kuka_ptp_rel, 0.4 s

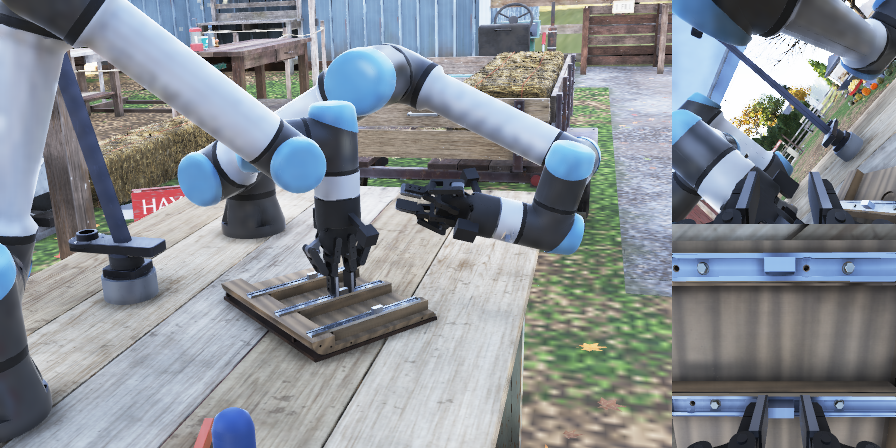R joints 36 20 112 132 90 73, 417 5 63, 0 1 -100, -61 -79 0, 23. L joints 8 61 53 9 69 -61, 511 133 172, -94 -24 26, -35 50 -79, 36. Camera 804 -1100 524, -32 90 -30, 95 32 -5

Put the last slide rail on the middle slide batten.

R: PTP_REL {A1 0.14, A2 0.55, A3 -0.50, A4 0.05, A5 0.00, A6 0.14}
